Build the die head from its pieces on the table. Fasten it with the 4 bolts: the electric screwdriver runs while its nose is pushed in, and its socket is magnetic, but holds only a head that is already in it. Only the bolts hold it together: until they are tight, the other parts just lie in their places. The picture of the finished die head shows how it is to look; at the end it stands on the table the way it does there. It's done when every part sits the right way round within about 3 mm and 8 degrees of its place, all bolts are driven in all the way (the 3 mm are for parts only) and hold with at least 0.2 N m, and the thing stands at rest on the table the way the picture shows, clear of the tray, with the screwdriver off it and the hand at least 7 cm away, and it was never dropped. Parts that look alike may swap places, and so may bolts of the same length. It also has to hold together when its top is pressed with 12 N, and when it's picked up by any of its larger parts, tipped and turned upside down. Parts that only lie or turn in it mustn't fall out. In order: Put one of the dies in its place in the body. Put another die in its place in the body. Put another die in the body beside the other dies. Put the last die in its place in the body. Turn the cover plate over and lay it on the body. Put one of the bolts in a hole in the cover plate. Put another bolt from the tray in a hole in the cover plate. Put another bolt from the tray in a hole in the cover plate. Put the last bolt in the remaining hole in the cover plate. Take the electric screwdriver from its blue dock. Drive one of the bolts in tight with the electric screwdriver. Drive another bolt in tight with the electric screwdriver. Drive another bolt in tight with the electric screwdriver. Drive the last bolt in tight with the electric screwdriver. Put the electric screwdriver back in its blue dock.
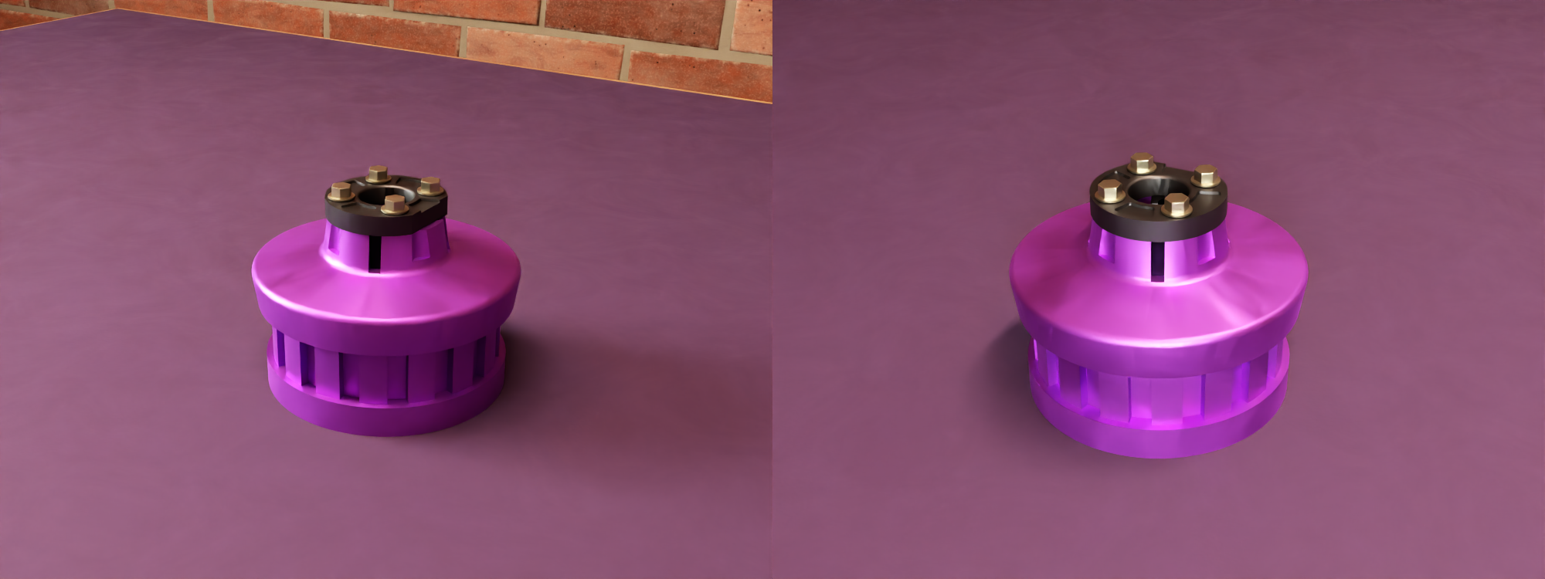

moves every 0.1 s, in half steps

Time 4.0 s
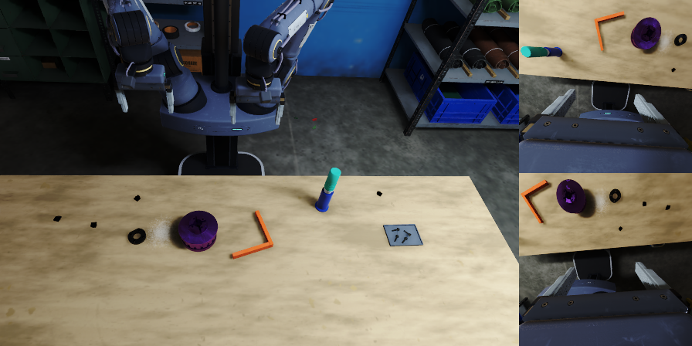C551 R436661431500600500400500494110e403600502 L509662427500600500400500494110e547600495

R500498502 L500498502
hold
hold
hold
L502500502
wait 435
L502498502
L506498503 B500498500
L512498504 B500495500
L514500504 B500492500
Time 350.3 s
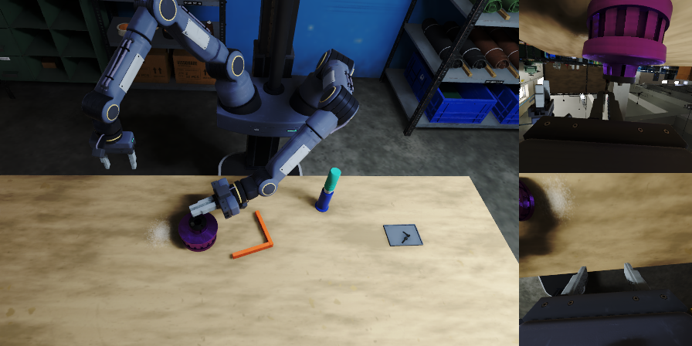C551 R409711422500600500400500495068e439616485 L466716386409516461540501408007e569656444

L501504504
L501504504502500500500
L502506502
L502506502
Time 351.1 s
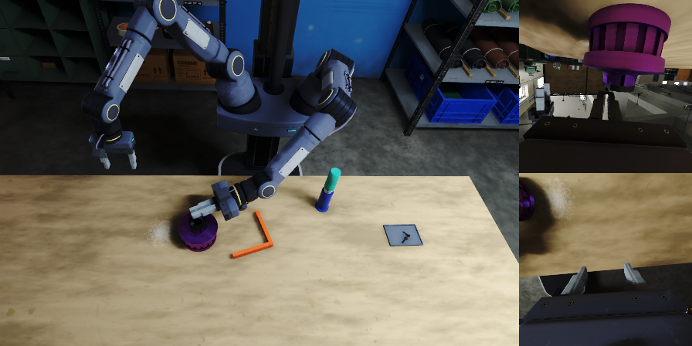C551 R409711422500600500400500495068e439615485 L466719387409517461540501408007e568658444

L501502504
hold
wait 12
L501498504500500500514
L501498504500500500506
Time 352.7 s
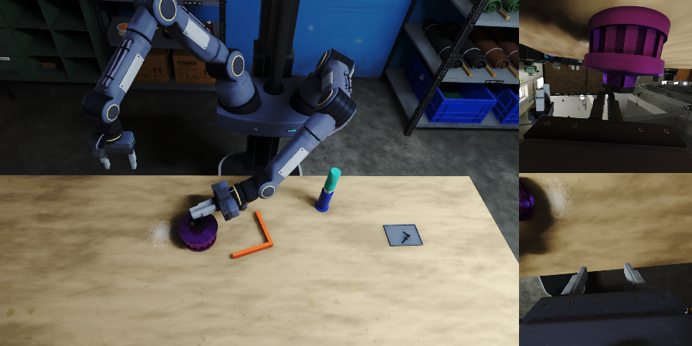C551 R409711422500600500400500495068e439616485 L466720387410517461540501408007e568658444

hold
hold
hold
hold
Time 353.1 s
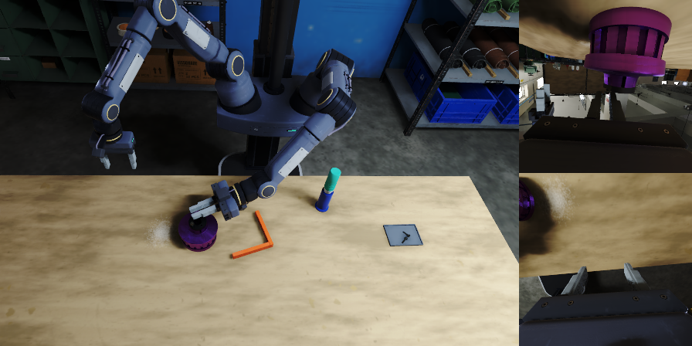C551 R409711422500600500400500495068e439616485 L466720387409517461540501408013e568658444

L504496503
L508492503
L513482506
L523468510
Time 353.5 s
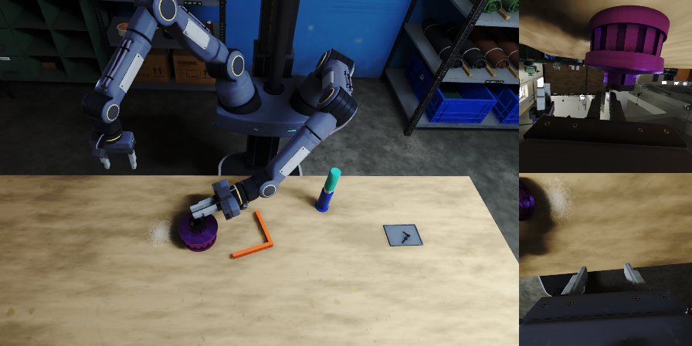C551 R409711422500600500400500495068e439616485 L467719387410517461540501408013e569657444

L534456513496500499518
L550448518491502493500
L566448518482504485500
L577454516471508475500
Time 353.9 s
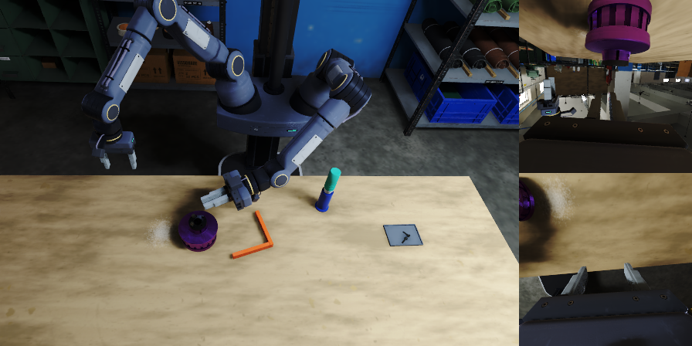C551 R409711422500600500400500495068e439616485 L477709390410519461539493408013e577645447

L583462511461512466500
L592468506450518456500
L599476501445522451500
L599480499445526451500
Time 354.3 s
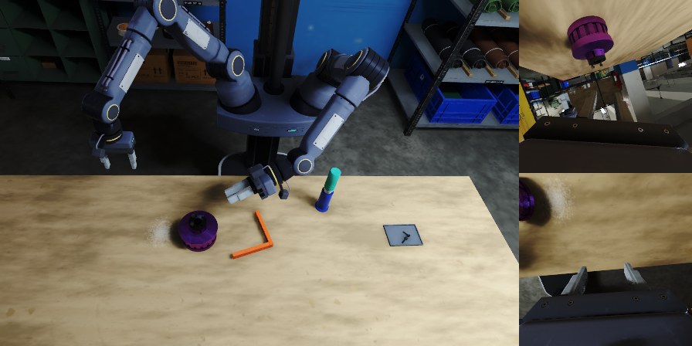C551 R409711422500600500400500495068e439616485 L495703391413531462521455413031e585630455

L602480497445528449500
L601480499445532449500e513448547
L601480501447534451500
L599482499449538452500
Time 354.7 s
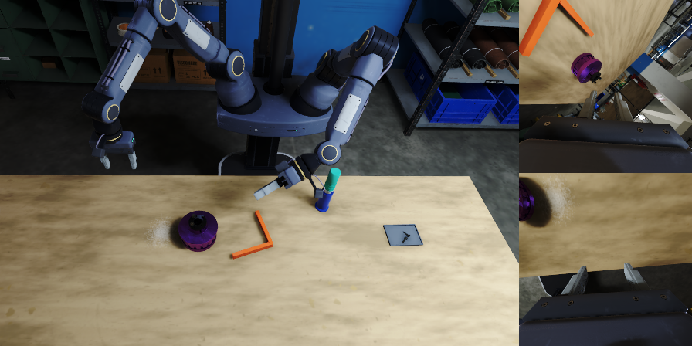C551 R409711422500600500400500495068e439616485 L515699391419547465484425436031e590620464

L602486497451540452500
L602490497451542452500
L601496499452544454500
L601500501456548455500
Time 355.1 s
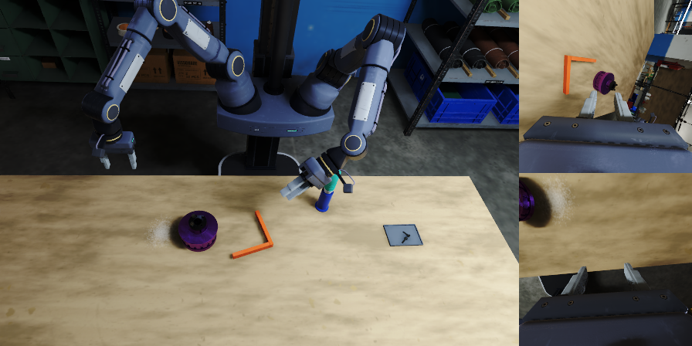C551 R409711422500600500400500495068e439616485 L535697390427561469445421475031e594615470

L599502499458550455500
L602502497460552457500e513496506
L603502500460554457500
L601504501464556458500
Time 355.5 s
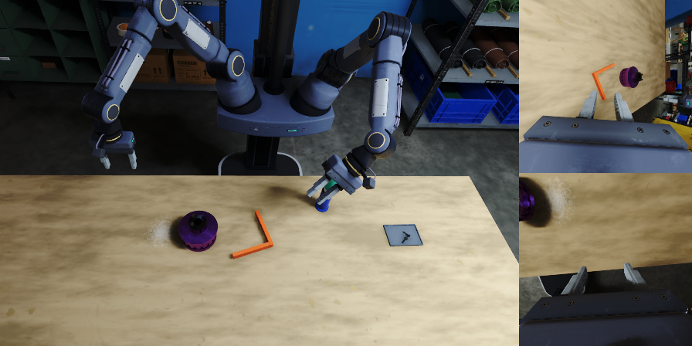C551 R409711422500600500400500495068e439616485 L556697390437574474422441521031e598614472

L601506503466556458500
L595506500468558461500
L595504498469560463500
L595504500473562464500
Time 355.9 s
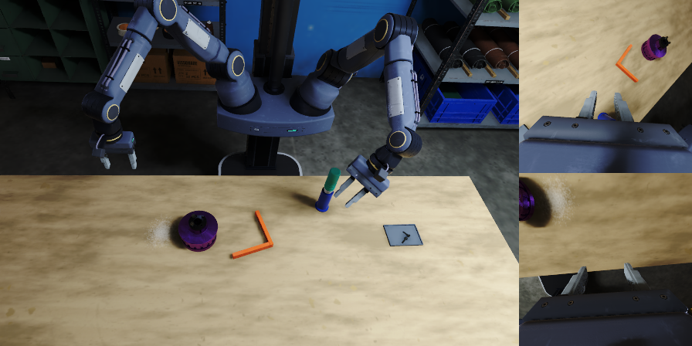C551 R409711422500600500400500495068e439616485 L576699389450584479428473564031e603615472

L595506502477562464500
L599514501477566464500
L601522499479568466500
L603530500483570467500
